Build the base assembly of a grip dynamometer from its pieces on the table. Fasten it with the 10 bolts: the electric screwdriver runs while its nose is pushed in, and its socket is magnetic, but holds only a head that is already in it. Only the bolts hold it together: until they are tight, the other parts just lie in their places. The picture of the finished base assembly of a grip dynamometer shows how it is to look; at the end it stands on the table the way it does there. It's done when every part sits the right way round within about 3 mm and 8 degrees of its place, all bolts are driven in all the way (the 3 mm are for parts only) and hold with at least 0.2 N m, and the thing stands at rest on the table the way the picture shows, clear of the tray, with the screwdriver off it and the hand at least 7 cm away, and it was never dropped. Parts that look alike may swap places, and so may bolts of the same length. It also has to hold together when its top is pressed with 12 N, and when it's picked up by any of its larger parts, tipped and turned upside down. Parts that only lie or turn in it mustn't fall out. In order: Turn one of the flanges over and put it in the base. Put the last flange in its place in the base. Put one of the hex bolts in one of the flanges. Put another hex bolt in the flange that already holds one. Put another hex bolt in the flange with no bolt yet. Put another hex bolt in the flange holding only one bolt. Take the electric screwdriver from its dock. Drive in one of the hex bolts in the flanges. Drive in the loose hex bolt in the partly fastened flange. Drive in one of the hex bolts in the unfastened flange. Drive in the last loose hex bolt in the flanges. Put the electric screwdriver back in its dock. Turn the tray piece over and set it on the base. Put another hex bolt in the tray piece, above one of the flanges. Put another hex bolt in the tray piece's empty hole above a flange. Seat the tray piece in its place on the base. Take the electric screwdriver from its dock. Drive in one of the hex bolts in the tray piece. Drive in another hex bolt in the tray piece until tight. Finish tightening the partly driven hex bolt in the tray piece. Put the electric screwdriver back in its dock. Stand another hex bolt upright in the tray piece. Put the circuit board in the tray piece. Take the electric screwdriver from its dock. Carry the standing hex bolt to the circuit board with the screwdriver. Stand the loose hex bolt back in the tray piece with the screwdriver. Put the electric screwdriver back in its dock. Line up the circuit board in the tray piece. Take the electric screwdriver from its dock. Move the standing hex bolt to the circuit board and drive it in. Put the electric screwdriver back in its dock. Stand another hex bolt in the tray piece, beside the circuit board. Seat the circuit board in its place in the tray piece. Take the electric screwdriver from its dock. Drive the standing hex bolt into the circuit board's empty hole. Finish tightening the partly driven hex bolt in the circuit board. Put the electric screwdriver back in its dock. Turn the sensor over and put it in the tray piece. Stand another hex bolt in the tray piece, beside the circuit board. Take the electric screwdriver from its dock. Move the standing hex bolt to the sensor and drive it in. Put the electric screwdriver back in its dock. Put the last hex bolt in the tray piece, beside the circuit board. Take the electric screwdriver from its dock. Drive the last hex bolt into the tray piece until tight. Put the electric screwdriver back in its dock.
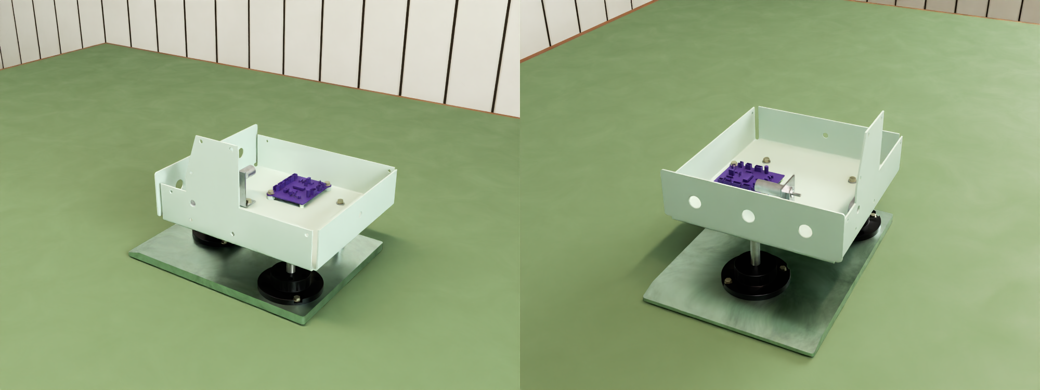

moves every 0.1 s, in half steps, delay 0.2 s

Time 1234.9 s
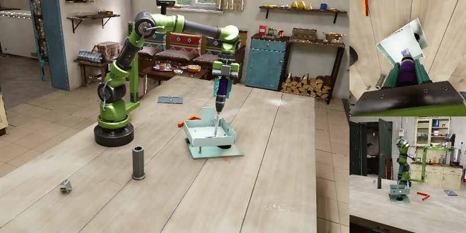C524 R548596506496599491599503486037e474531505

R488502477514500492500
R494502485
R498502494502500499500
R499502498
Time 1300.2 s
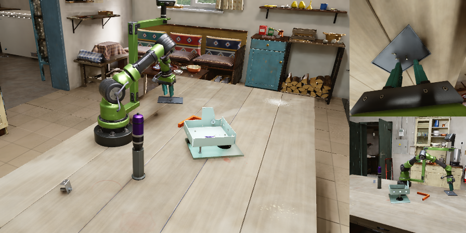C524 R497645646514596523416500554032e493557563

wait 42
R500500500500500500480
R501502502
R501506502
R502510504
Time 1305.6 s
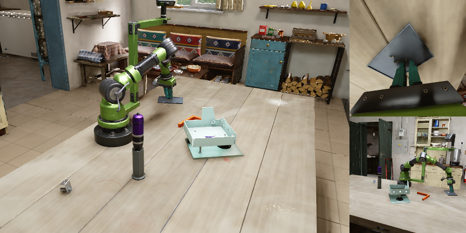C524 R498650647514596523416500554012e495562564

R500502500
R500500500500500500488
hold
hold
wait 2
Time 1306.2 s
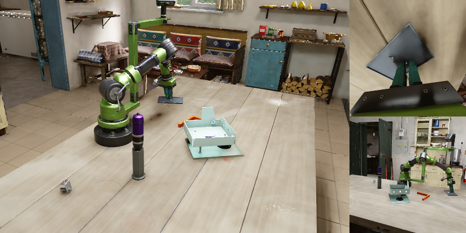C524 R498651647514596523416500554012e495563564

hold
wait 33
R502486499
R504468494500502500500
R512466468498514501500
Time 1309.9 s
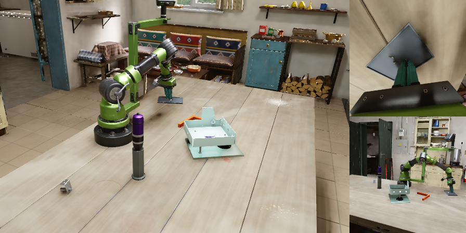C524 R498650647514596523416500554006e495562564

R521480438497530503500
R529494416497542503500
R531500406496548502500e504464444
R529502400498550501500
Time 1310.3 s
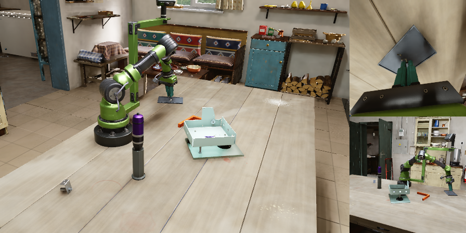C524 R502645639516597520425499566006e495554556

R527502397498550501500
R525502396498550501500
R522502399499552498500
R516502406501548497500
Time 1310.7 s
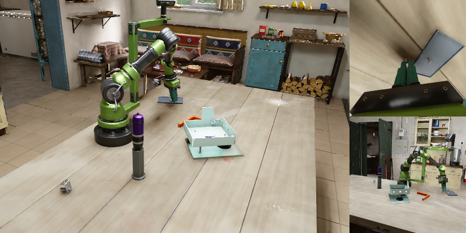C524 R508645614522597511457499590006e494546544

R514502416501542497500
R510510441499530498500e492488477
R504518470499516498500
R502522488
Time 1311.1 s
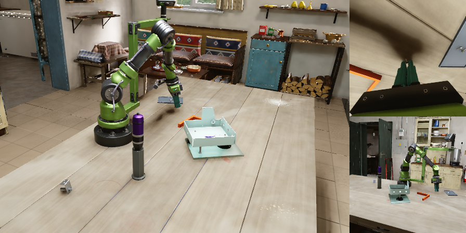C524 R511646598525597505484499599006e490540536

R501520497
R498516501500500500500
R499512503
hold
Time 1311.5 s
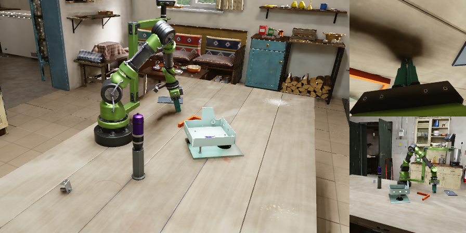C524 R512650596526597504489499599006e492542537

R501504502500500500515
R500502500500500500506
hold
hold
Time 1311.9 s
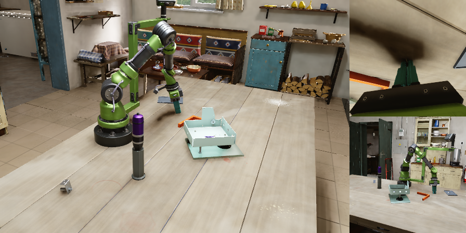C524 R511651596526597503489499599006e492542538

hold
hold
R499500503500500500503
R499494503501500506500
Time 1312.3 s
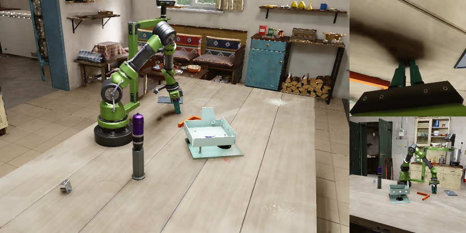C524 R511651596526597503489500599012e492542538

R498484501500500515506
R497484499497500529500
R493492499494500542500
R491496500494500551500
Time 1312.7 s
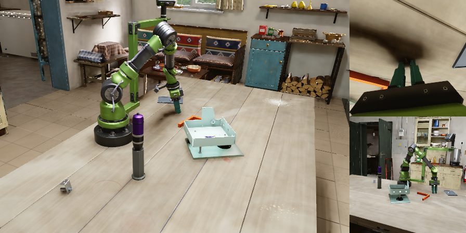C524 R511649596519598503489499599018e494544535

R491496500494500553505
R491494500495500554500e549564487
R490492498495498554503
R490492498495498554500
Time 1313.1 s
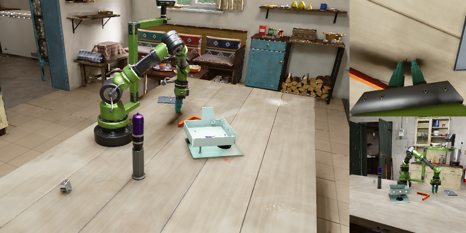C524 R510648596478597498490500599023e504555531

R491492500495500554500
R493490499495500554500
R495488498494500553505
R496488500494500551500
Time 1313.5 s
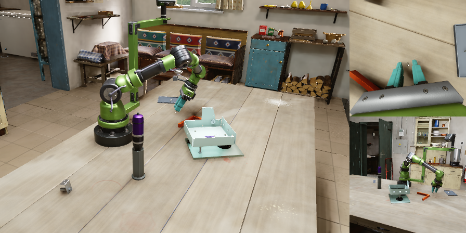C524 R508646596446584495489499599026e511569534

R496488500495500548500
R496490500497500538500
R497492499497500528500
R498496501498500516500
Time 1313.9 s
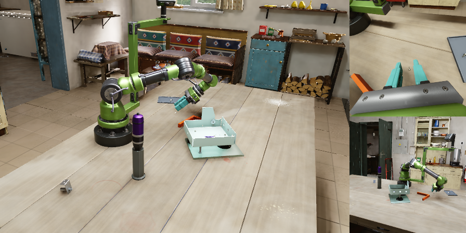C524 R507644595418557492490499599031e514581541

R500498500498500505504
hold
R500500500500500500500
R500500500500500500497
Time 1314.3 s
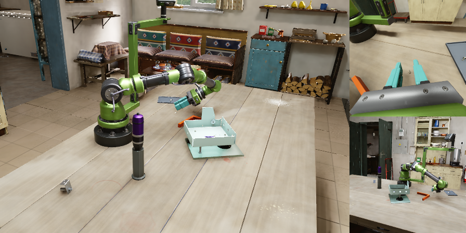C524 R507643595414551491490500599031e514584542

R500500500
hold
R500500500500500500507
hold
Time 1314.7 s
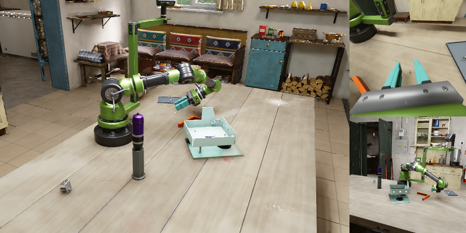C524 R507643595414551491490500599032e514584542

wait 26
R500500500500500500480
R498504501
R498510501
R498514501
R498518501
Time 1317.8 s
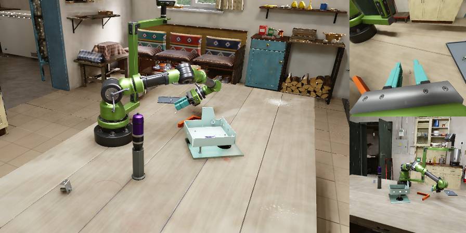C524 R507644595414551491490500599017e514584543

R496518502
R498518501
R498514501e504514494
R498512501
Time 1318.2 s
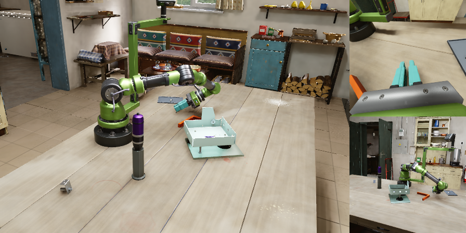C524 R506648595414551491490500599012e514586543

R498508501
R500506500
R500504500
hold
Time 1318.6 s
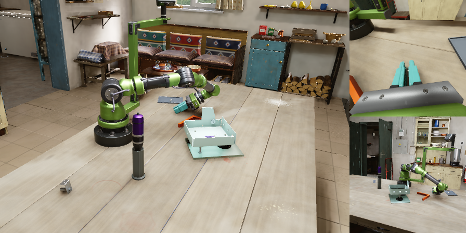C524 R506649596414551491490500599012e515588543

R500504500502500499500
R500504500502500499488
hold
hold
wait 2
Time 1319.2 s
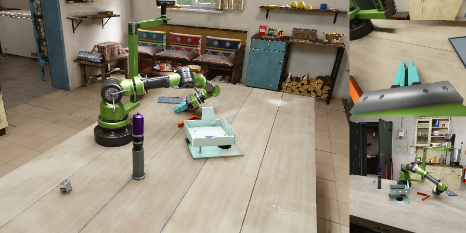C524 R506649595414550491490500599006e515588542

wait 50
R500488500
R501468497499502498500
R501450478492506492500
R499444448486510487500
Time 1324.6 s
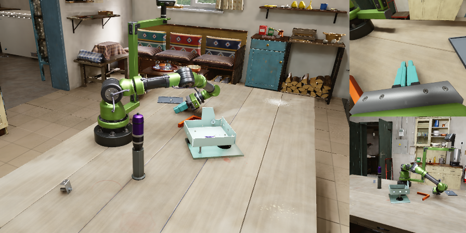C524 R506647595415551492490500600006e515586542

R498442425480514480500
R495442413477516477500
R495444408476518475500
R499446407476520475500e448406431
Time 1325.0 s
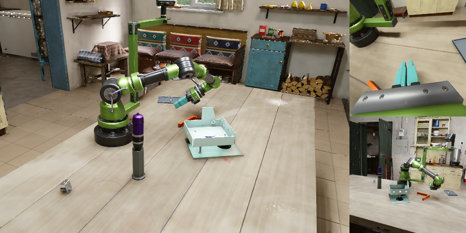C524 R506635581421561493501513599006e511567527

R504452404474522474500
R507458401473526473500
R510468398473530468500
R516480395472536464500
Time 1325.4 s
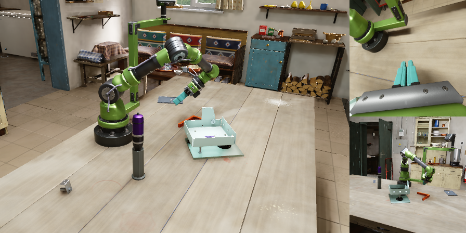C524 R506625561434575493522528593006e498547514

R519490394473540464500
R524496394475542463500e412446479
R528500394479544461500
R535504395481546460500
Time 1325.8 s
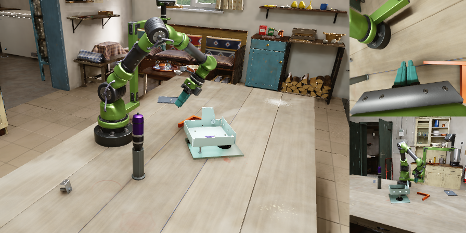C524 R510622539454588494555534576006e479532508

R541506397484546463500
R545508402488544466500
R551510406492542466500
R555510406494542466500
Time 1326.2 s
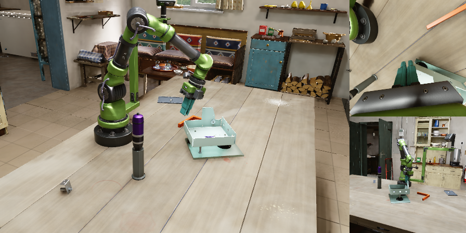C524 R518623517477597495584522549006e466527507

R553512412495538469500
R546514421498532475500
R532520447499522483500
R515528478
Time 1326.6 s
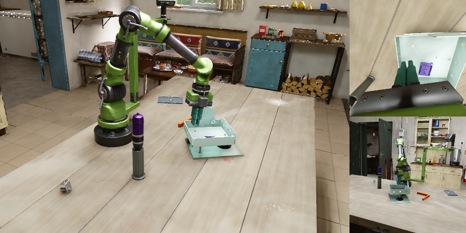C524 R528625500496600496597505525006e465527503

R503524497499502498500
R501512502
hold
hold
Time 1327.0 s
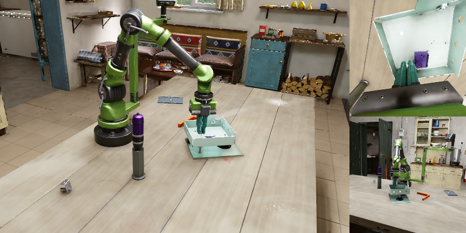C524 R531630495501600496598500518006e467528501

hold
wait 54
R500504500
R499514498e503506488
R499522498
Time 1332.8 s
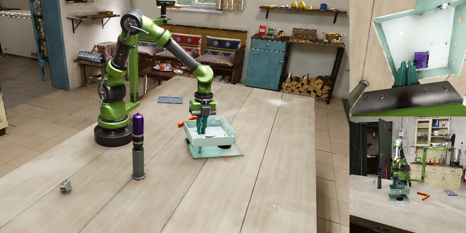C524 R531630496501600496598500518006e467528501

R499524498
R499520498
R499514498
R499510498
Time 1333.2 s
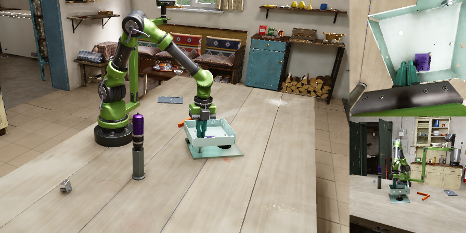C524 R531634495501600496598500518006e469530499

R500508500
R500506500
R500504500
R498504501
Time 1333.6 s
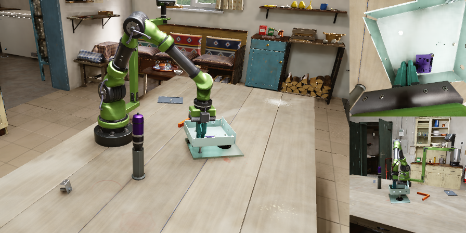C524 R531636495501600496598500518006e470531498

hold
hold
hold
hold
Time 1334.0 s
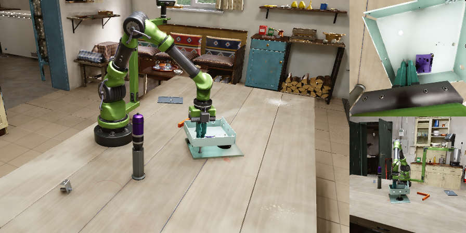C524 R531636495501600496598500518006e469530498

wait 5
R500502500
hold
R501504497
hold
R501504497
hold
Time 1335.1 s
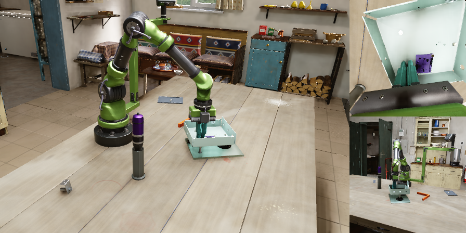C524 R531636495501600496598500518006e470531498

R501500497
R501500497499500498500
R501502497497500497500
R499502498495500498500
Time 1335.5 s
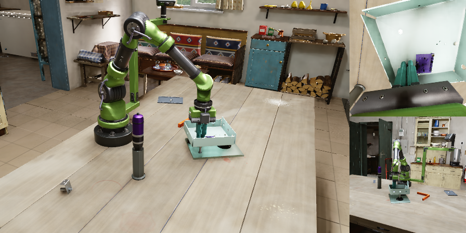C524 R531637495501600496598500518006e470531498

R499502498494500501500
R500500500496500500500
R498500501496500500500
hold
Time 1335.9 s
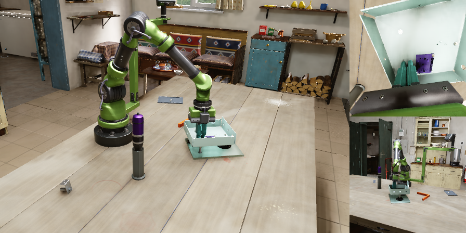C524 R531637495501600493598500518006e470530499

hold
hold
R498500501500502500500
hold
hold
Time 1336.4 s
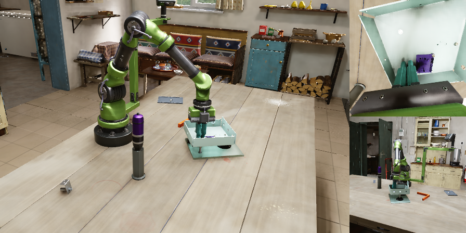C524 R531637495502600491598499518006e470530500

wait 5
R498502501496500500500
R498502501494500501500
R498502501491500500500
R498502501491500500514
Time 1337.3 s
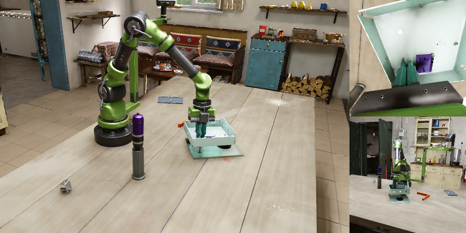C524 R531637495503599488598499518006e470530501

R498500501494500501504
R498498501498500501500
R498486501
R501474497500500500505
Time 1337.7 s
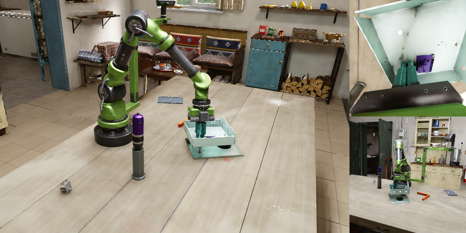C524 R531637495503599484598500518011e470530502

R502470499
R501476502
R500486500
hold
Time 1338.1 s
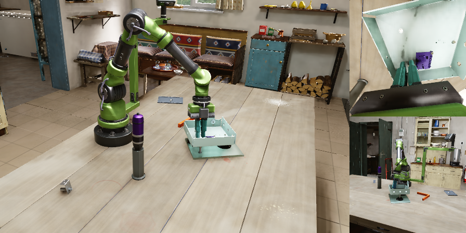C524 R531632495503599484598500518014e467528504

R500500500
hold
hold
hold
